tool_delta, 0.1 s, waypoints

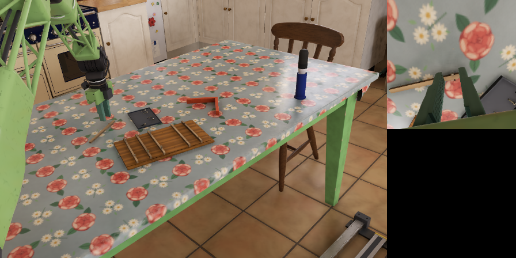R -388 609 1181, 0 100 0, 34 0 94, 26. Base. Camera 633, -4 50 87, 100 7 0

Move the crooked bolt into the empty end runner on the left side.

R501500512500500501500 B500500500
